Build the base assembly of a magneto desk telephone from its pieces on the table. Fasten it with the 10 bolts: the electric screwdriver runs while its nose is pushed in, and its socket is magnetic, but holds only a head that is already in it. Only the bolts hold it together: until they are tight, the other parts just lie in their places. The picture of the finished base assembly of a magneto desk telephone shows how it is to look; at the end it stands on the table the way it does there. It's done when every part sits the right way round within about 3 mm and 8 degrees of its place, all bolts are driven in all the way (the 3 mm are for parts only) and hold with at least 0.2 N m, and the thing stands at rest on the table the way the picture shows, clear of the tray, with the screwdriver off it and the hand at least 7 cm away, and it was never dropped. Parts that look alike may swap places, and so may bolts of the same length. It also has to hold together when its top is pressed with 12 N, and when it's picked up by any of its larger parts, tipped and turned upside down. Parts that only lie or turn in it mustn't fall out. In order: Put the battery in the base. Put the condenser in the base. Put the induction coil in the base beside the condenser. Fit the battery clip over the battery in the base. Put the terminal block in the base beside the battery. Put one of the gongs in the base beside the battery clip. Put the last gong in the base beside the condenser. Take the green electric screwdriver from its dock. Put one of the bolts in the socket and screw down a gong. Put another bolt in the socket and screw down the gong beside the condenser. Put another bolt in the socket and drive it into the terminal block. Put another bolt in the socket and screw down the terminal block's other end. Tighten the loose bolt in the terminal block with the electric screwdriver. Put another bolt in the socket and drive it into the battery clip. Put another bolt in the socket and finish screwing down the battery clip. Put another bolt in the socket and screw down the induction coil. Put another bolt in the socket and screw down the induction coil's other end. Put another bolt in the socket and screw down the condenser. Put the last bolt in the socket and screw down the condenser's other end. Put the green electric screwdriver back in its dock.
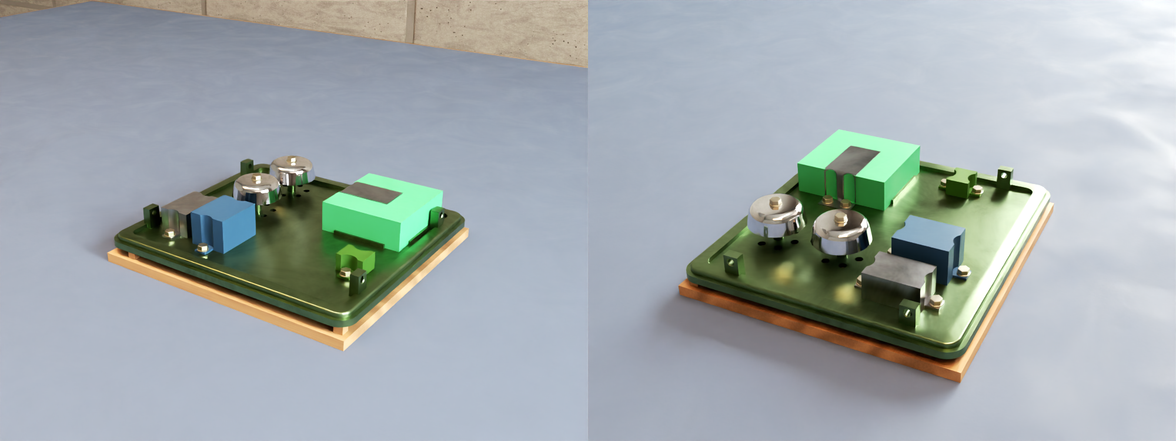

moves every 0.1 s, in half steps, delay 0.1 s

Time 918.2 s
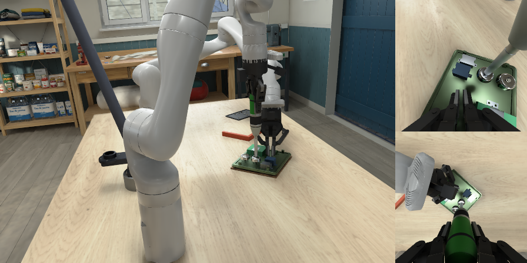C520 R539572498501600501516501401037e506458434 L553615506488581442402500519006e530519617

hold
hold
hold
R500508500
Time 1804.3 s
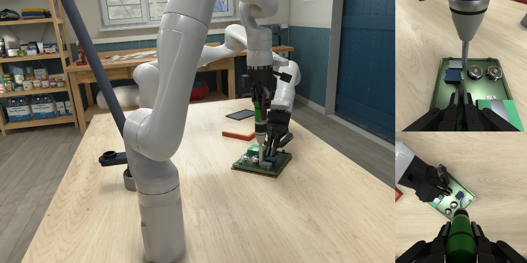C520 R541576491502600500515500401037e507457430 L552615505465573441414500551006e537527610

hold
R500500500
R502500501
R502500501499500502500
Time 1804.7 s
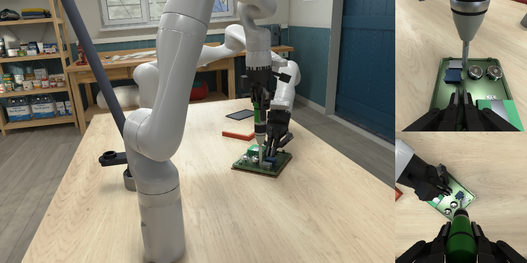C520 R541576491502600501516500401037e506457430 L552615505465573441414500551006e537527610

hold
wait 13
R500504500
R500508500
R500510500
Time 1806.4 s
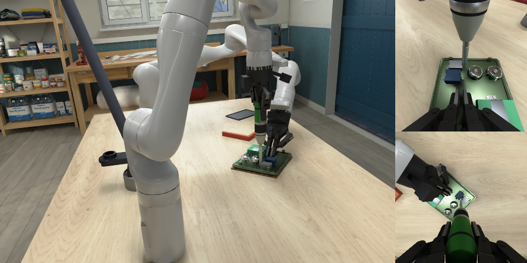C520 R541576491502600500516500401037e507457430 L552615505465573441414500551006e537527610

hold
hold
hold
hold
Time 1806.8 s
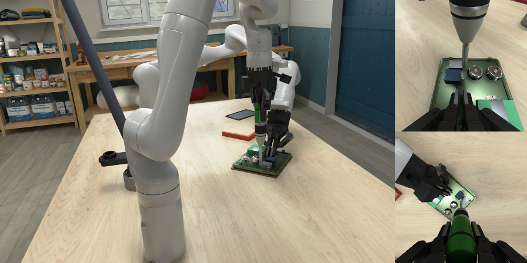C520 R541577491502600500516500401037e507458430 L552615505465573441414500551006e537527610

hold
hold
hold
R500508500
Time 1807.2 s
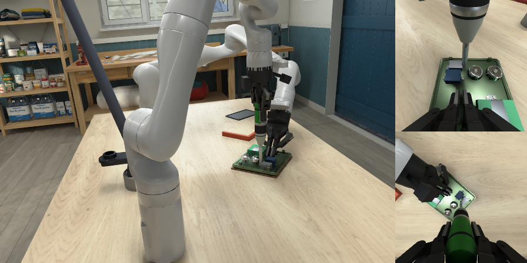C520 R541577491502600500516500401037e507458431 L552615505465573441414500551006e537527610

R501508498
hold
hold
R500508500
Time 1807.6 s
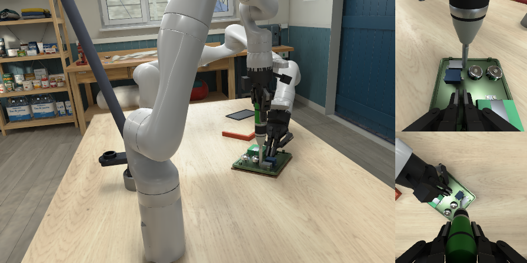C520 R541577491501600500516500401037e507458431 L552615505465573441414500551006e537527610

hold
hold
hold
R499508497
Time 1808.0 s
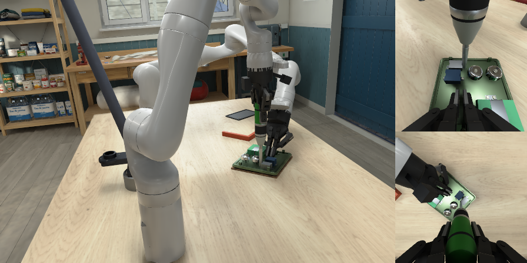C520 R541577491502600500516500401037e508458431 L552615505465573441414500551006e537527610

hold
hold
hold
hold
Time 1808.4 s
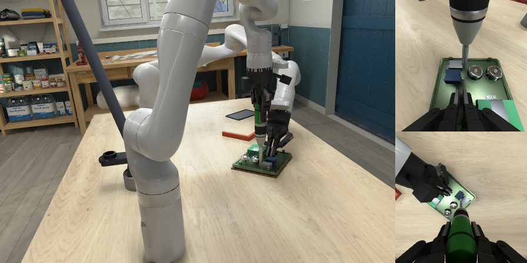C520 R541577491502600500516500401037e507458431 L552615505465573441414500551006e537527610

hold
hold
hold
hold
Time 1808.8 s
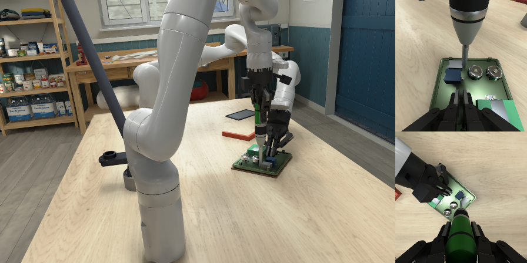C520 R541577491502600500516500401037e507458431 L552615505465573441414500551006e537527610

hold
hold
R500506500
hold
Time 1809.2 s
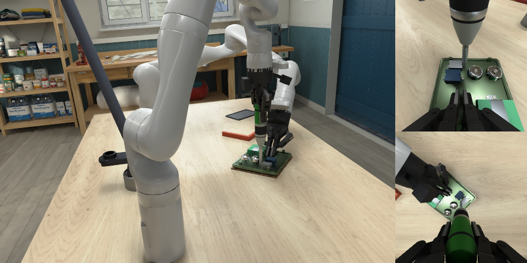C520 R541577491502600500516500401037e507458431 L552615505465573441414500551006e537527610

hold
hold
R499502497
R498500499
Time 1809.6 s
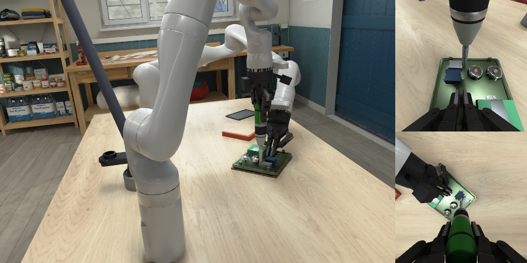C520 R541577491502600500516500401037e507458431 L552615505465573441414500551006e537527610

R498498499
R500498500
hold
hold
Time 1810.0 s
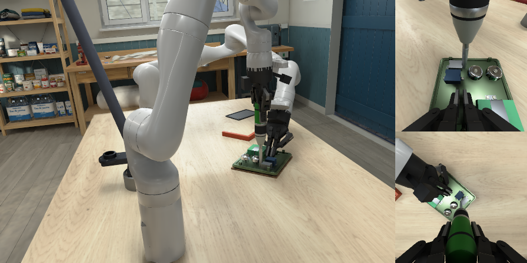C520 R541577491502600500516500401037e507457430 L552615505465573441414500551006e537527610

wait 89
R500496500
R500492500
R500484500
R500474500 L499506502
R499472502 L499504502
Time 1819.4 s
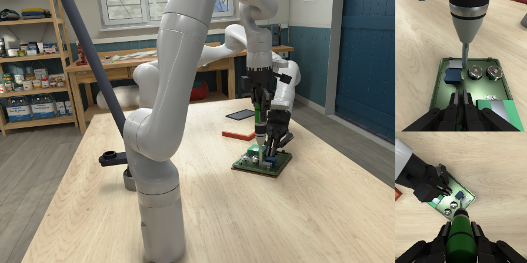C520 R541576491502600500516500401037e507457430 L552615505465573441414500551006e537527610

R500478500 L499498502
R500484500 L499488502
R500486500 L497474505503500499500
R497480501504500500500 L499458515504498500500
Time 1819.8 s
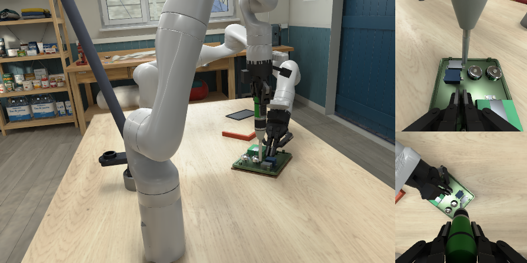C520 R541572491502600500516500401037e505456429 L552615505465573442414500551006e536526610

R496466507510500499500 L497450530509496500509
R496450520516500495500 L498448551512494499500
R491442538521500495500 L495454568513490500500
R486438560528500495500 L494464588518488501500
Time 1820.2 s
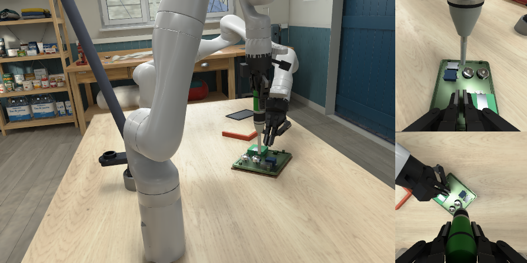C520 R540566492503600507516506401037e502454425 L551605511467577445413498549006e531515612

R483444577531500494500 L488474598521488500500
R482454588533500493500 L488484607521488500500
R481464594532500495500 L489492610521486500500e441456539
R485474587530500496500 L490492608519486499500
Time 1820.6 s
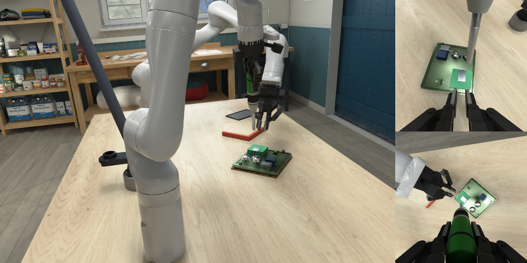C520 R537553510508595530516529406037e496451420 L549599534473585454408491538015e516499622

R489484571525500495500 L492490604519488499500
R492492548518500496500 L492494607519488499500
R496496529513500498500 L491498606519486499500
L491502606520484497500
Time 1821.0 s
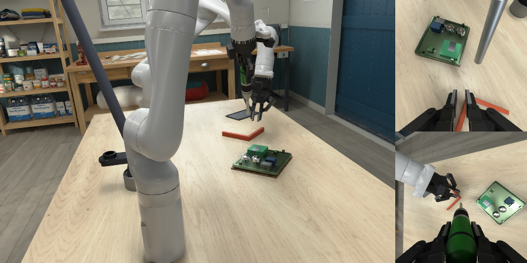C520 R535551523510589544517542411037e496452421 L547597554478590463405488529015e507493626

R501498503 L491504609518486496500
L490506611518486496500
R500498500 L487508609518484496500
L489508605518484496500
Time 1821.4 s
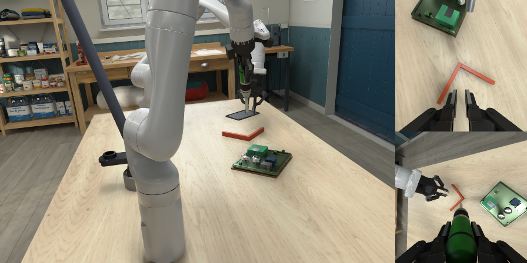C520 R535551525511588546517544412037e496452421 L545598577484595472402488517015e495486629

L489510605518484496500
L492514604517486493500
L490518603517486493500
L491524606517484493500e467496514
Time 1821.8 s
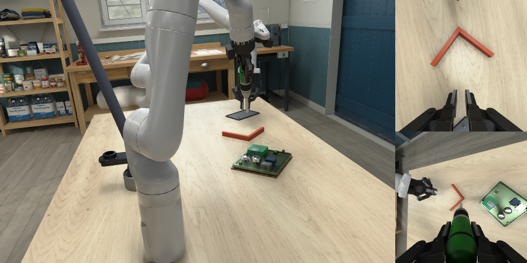C520 R535551525511588546518544412037e496452421 L543600599490598483401490504015e486482631

L495526602518484492500
L493534594515484492500
L491536577515486492500
L491538559512488495500
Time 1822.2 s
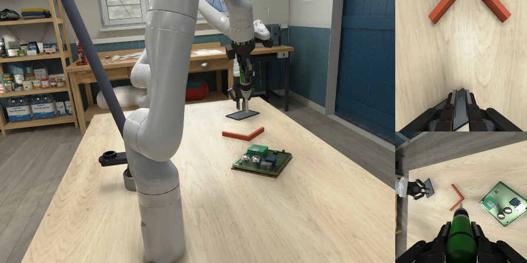C520 R535551525511588546517544412037e496452421 L541607623497600495401496490015e480482635

L498534538509492496500
L500526521
L501516507504500497500
L499508502
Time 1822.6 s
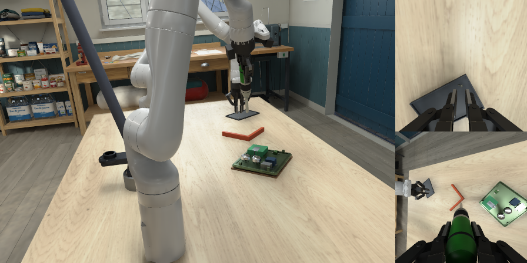C520 R535551525511588546517544412037e496452421 L540613630499600500401499485015e481483636

hold
hold
hold
hold
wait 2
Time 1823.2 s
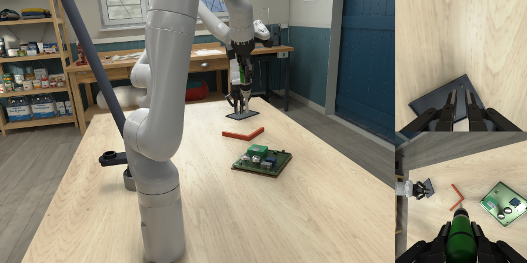C520 R535551525511588546517544412037e496452421 L540614631500600501401500485015e481483636

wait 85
L502504501
L501510503
L502516501
L502518501
L501516498
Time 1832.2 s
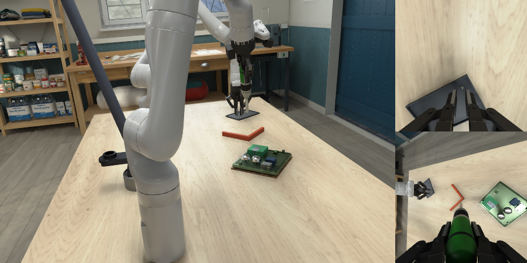C520 R535551525511588546517544412037e496452421 L541617631500600501401500485015e482484636

L500514500
L501510498
L500506500500498500500
hold
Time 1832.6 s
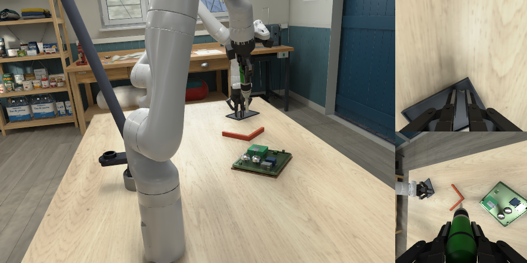C520 R535551525511588546517544412037e496452421 L541619631500600501401500485015e484486637

hold
L499500502500500500493
L499500502500500500493
L499502502500500500485
hold
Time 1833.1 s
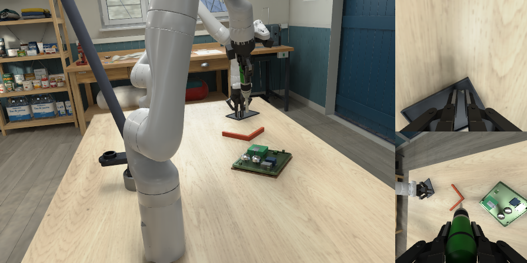C520 R535551525511588546517544412037e496452421 L541619631500600500401500484011e483486637

hold
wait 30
L498498499
L498496499
L498488504
